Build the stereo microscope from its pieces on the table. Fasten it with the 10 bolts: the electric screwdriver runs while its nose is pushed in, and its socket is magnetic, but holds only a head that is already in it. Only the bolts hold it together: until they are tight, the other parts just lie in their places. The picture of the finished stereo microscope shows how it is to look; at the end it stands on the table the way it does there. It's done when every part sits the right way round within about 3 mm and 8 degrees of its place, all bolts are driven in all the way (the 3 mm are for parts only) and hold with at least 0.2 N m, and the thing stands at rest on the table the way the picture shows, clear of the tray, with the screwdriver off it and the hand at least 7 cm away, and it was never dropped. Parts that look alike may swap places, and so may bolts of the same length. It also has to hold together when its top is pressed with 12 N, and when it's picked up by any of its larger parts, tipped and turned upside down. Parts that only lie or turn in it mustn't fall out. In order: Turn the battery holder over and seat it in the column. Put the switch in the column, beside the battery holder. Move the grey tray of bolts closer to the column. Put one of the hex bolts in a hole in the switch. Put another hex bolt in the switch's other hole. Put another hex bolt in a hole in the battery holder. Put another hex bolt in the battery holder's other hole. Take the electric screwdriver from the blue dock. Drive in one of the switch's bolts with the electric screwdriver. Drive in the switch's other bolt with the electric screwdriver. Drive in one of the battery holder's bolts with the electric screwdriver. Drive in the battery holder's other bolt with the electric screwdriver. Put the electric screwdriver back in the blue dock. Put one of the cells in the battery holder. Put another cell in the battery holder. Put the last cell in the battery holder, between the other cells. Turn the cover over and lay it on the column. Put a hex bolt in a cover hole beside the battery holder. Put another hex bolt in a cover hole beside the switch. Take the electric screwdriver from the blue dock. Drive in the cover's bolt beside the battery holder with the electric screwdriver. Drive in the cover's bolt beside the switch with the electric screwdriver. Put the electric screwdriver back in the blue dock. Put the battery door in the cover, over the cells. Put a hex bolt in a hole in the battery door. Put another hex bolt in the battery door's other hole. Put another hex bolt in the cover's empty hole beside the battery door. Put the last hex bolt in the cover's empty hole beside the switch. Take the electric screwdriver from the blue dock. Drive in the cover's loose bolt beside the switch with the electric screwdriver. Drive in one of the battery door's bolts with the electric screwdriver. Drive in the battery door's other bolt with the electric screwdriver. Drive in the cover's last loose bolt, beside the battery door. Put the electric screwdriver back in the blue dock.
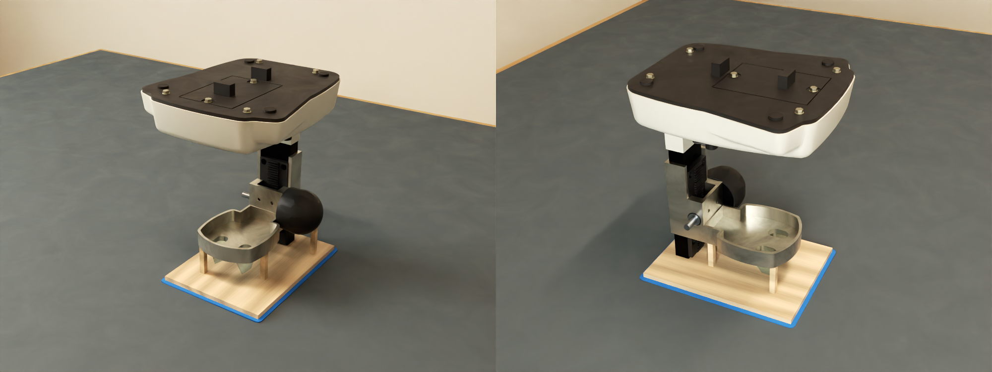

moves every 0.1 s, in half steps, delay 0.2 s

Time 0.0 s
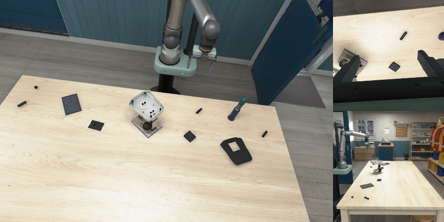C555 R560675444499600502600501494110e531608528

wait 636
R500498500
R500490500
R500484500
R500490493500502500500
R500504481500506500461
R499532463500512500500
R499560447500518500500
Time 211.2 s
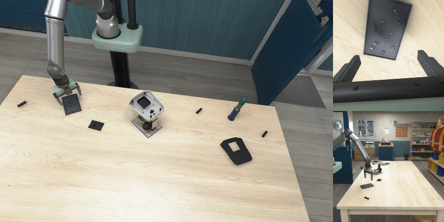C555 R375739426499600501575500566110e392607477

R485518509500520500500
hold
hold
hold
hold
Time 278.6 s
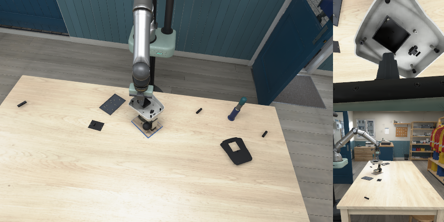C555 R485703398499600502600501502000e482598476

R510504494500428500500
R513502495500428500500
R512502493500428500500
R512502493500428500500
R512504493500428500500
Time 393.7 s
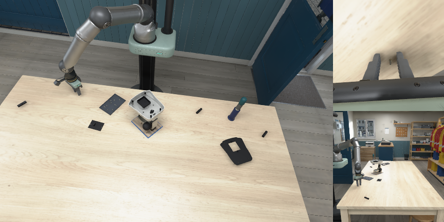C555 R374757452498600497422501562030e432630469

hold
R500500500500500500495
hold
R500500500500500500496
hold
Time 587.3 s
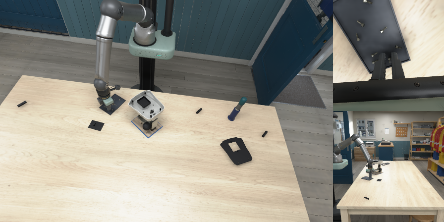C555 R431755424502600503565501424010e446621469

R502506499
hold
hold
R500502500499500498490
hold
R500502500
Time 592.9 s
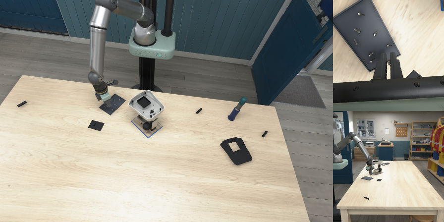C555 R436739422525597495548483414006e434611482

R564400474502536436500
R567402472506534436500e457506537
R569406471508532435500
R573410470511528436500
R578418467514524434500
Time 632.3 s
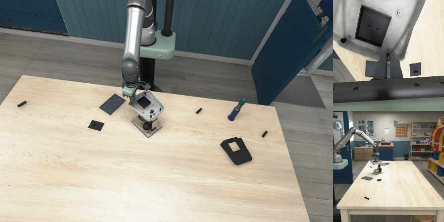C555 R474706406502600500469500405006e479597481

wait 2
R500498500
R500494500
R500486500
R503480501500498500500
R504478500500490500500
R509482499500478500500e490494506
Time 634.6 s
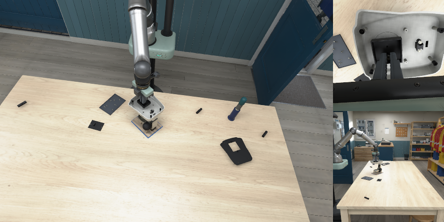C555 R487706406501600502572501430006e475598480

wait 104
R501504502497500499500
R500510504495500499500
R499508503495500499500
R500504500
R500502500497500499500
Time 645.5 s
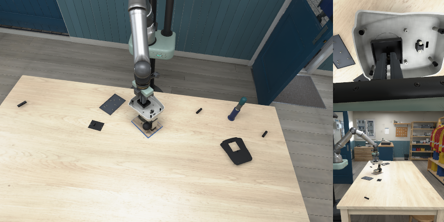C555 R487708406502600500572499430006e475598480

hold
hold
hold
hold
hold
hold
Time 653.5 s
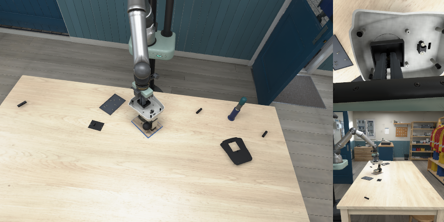C555 R487710406502600498572497430006e474599480

hold
R500500500
hold
hold
hold
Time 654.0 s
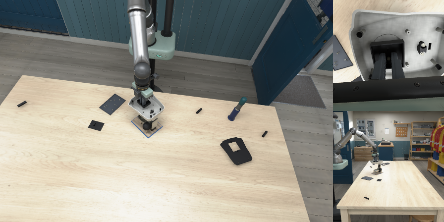C555 R487711406502600498572497430010e474599480

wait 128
R500498500
R500496500
R500488500
R500480500
R500464500
R498450501502498499500
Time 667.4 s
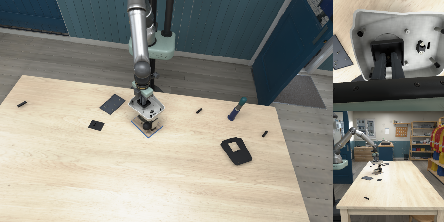C555 R487708406502600498572497430010e474598481

R491434505500490500500
R478432511501478502505
R458460523501460502500
R439498534501442502500
R427532541502430503497
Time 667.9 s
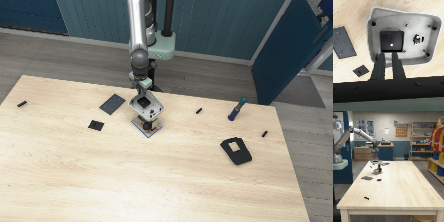C555 R482693409502600499583498444015e471592489

R426554540500426504500
R427568539502426503500
R431570541501426502500
R433570540501428502500e438520497
R436572538501428502500
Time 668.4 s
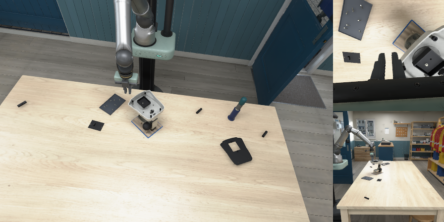C555 R463706419499600500600501503012e461592491

R439574534502428503500
R441576533502428503500
R444580531501428502500
R449584528501428502500
R460586524501430502500
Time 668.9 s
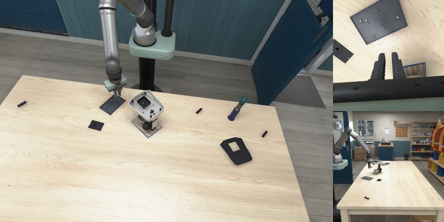C555 R446726428497600501574502567012e444600489

R469580518503438501500
R478560511501456502500
R489538504501472502500
R497518502
R498506501500498500500
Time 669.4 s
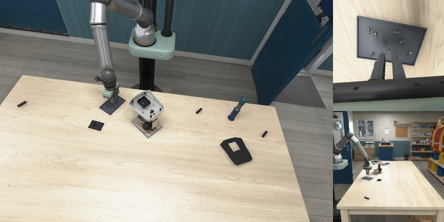C555 R437747433496600500528501596012e431613484

hold
hold
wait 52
R500502500
R500508500500498500503
R500520500
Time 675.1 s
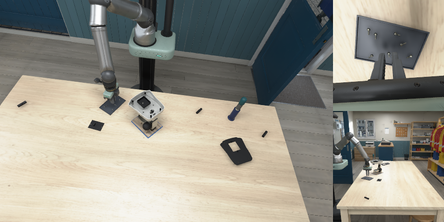C555 R437748433496600500525501597012e430615483

R498530501502498499497
R498530501
R500526500
R500518500
R500512500
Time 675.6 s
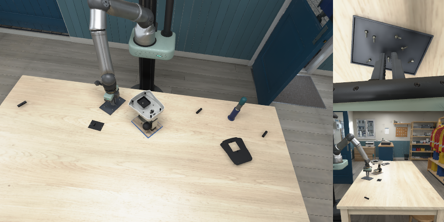C555 R436754433497600501524500597010e429619481

hold
R502504499
hold
R502504499502500499490
hold
hold
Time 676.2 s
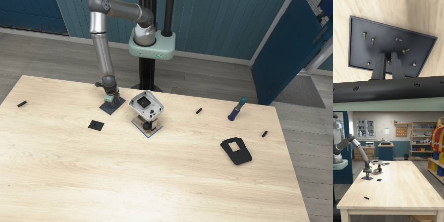C555 R436756433497600501524500597010e430621479

hold
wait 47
R501502502
R503496501
R503486501
R504472500498496504500
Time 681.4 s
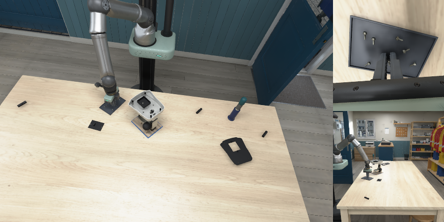C555 R436756433497600502524499597006e429621479

R510456497492492510500e529458513
R520438490487484517500
R531420489481476527500
R541412487478474534500
R547412486479472536500
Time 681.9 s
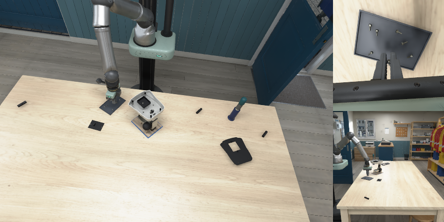C555 R440744432487599493514509599006e444606482

R547414486480472537500
R550414486482474541500
R553412487483474542500e582460544
R555412486484474544500
R558414484484476544500
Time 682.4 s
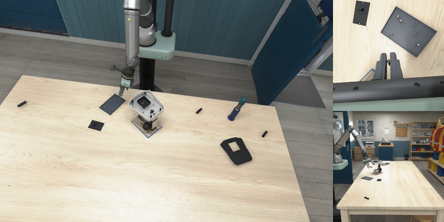C555 R454720428459586468481527595006e477589492

R562414484487478545500
R562418484488482547500
R566424486489484548500
R571442486492484549500
R573464487493486551500
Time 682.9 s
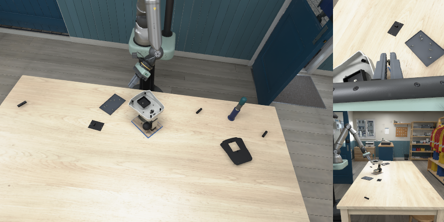C555 R469698424439561449453525585006e488585500

R565498487494488548500
R548532490494492545500
R526550494495494535500
R512550497497496523500
R503538501500498512500
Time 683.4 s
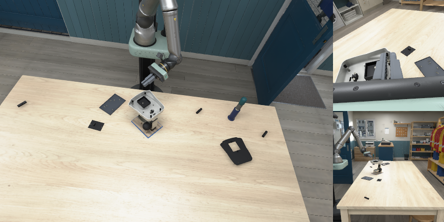C555 R487692421427526436436506576006e505595490

R500524500500500504500
R500512500
hold
hold
hold
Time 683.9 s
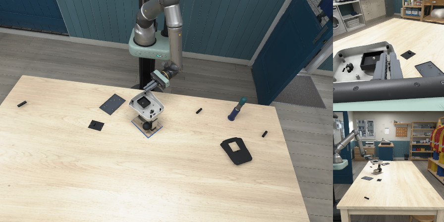C555 R489701421426517435434500575006e512605482

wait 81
R500502500
R498504501
R498508501
R498510501
R500510500
R501506502
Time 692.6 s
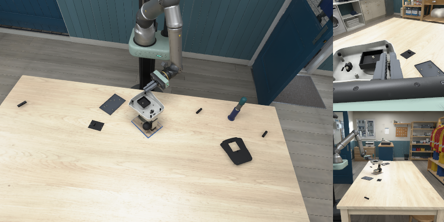C555 R488702421426517435434500575006e513606481

R500504500
hold
hold
hold
R498502501
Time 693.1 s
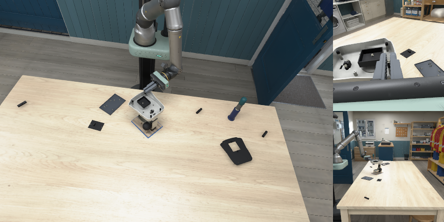C555 R488703421426517435434500575006e513607481

R497502499
hold
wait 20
R500502500500500500514
R500502500500500500509
hold
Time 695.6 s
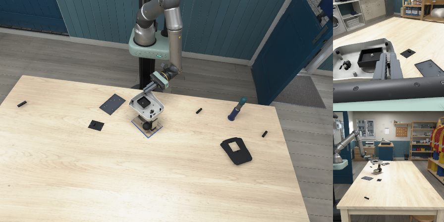C555 R488703421426517435434500575011e513607481

hold
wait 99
R500500500503500498500
R500500500508500493500
R498500501517500481500
R497500499529500466500
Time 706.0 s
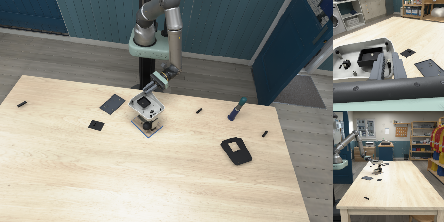C555 R488704421426518435434500575015e513607481

R497502499539502456500
R500504500543502451500
R501504502544500448500
R501502502545498447500
R503502501544498446500
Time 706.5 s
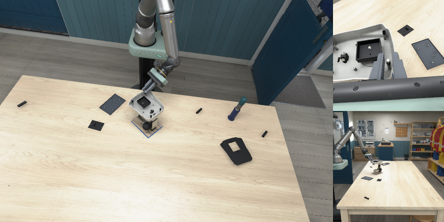C555 R488704421438557447435499576015e497593490

R504504500544500446500e408496501
R503502501544500448500
R501502502543500451500
R504500502534500459500
R504502502523500472500
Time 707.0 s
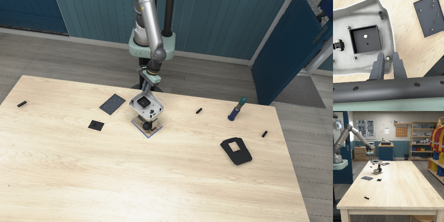C555 R488705421477595480434500575015e474588494

R502502503514500485500
hold
hold
hold
hold
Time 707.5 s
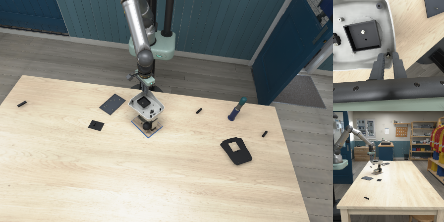C555 R488705421499600498434501575015e461593490

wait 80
R500502500500500500496
hold
R500502500
R502504499
hold
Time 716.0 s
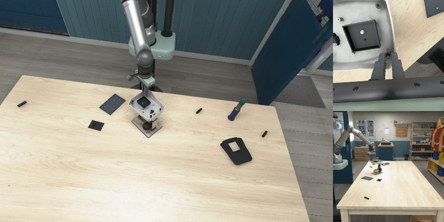C555 R488705421499600498434500575011e461593490

hold
hold
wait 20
R500500500500500500489
hold
hold
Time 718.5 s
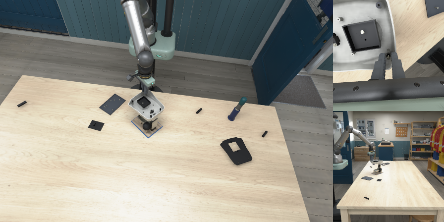C555 R488706421499600498434500575011e461594489

hold
hold
hold
hold
hold
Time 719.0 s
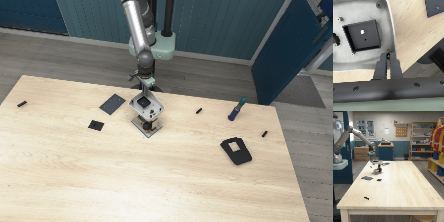C555 R488706421499600498434500575006e461594489

hold
hold
hold
hold
hold
hold
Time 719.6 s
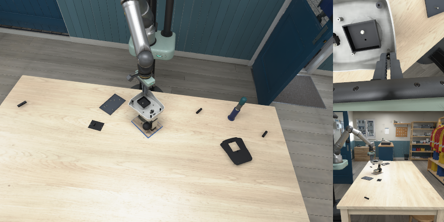C555 R488706421499600498434500575006e461594489

hold
hold
hold
hold
hold
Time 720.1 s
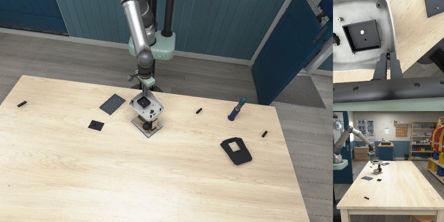C555 R488706421499600498434500575006e461594489

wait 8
R500498500
R500492500
R500486500
R501482497
R499480491500498500500
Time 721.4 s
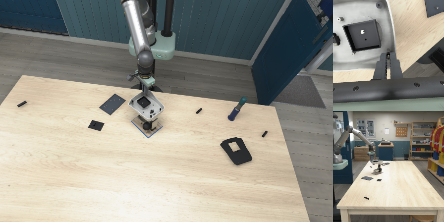C555 R488704421499600498434500575006e461593490

R501488474500494500500
R503500454500492500500
R503512447500492500500
R503516450499492498500
R502516464
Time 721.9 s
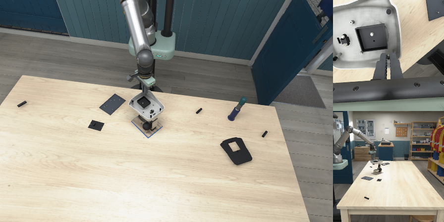C555 R489702415499600498431500573006e461595487

R500516481500498500500
R500512496
R500508500
hold
hold
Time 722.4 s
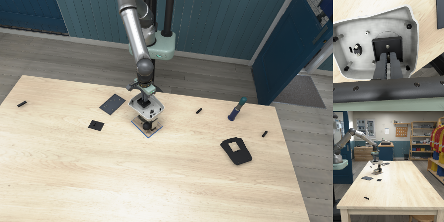C555 R489706407499600499428500570006e461601480

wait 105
R500502500
R500506500501500502500
R500508500
R500508500503500501500
hold
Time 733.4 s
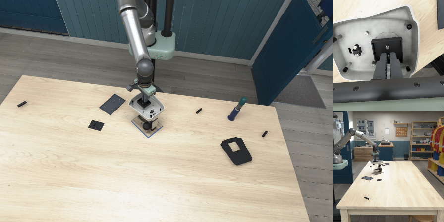C555 R489707407499600499428500570006e461602480

hold
hold
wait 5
R500502500
hold
hold
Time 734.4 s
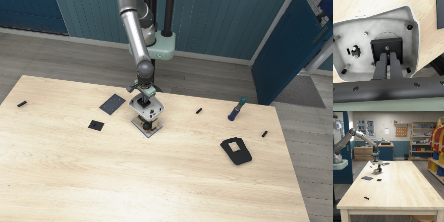C555 R489708407499600500428499570006e461603479

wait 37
R502502499
R502504499
R499508498e499510498
R498512501
R500508500
R500502500
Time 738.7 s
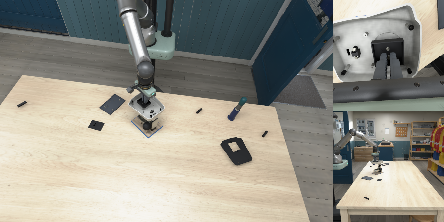C555 R489709407499600500428499570006e461604479

hold
hold
hold
hold
hold
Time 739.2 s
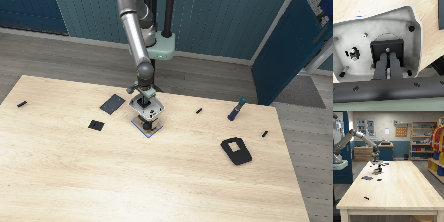C555 R489710407499600500428499570006e461604478

hold
hold
hold
hold
hold
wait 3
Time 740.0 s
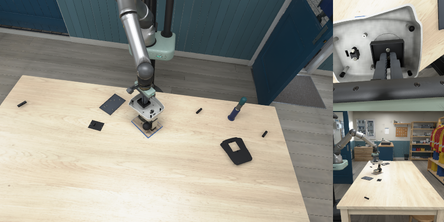C555 R489710407499600500428499570006e461604478

hold
hold
hold
hold
hold
hold
hold
R500502500
hold
hold
hold
R502502499
hold
R500502500
R500504500500500500500
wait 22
R500502500500500500514
R500502500500500500504
hold
hold
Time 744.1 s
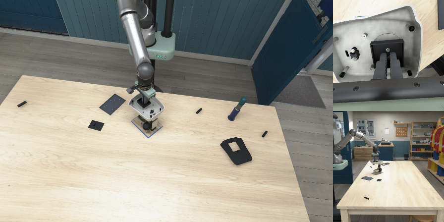C555 R489710407498600500428499570015e461604478

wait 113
R500498500
R500492500
R502484499
R502474499
R500464500
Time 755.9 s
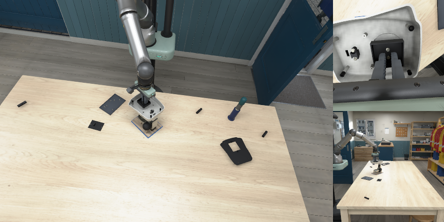C555 R489709407498600500428499570010e461604479

R499456503
R499450503
R500456500
R499474498
R499488498
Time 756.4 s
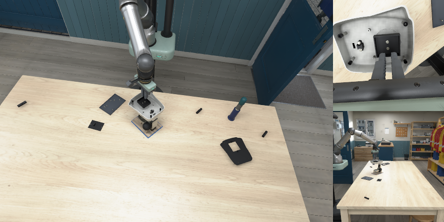C555 R489698408498600500429499570010e461600483

R500496500
hold
hold
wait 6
B500506500
B500517500
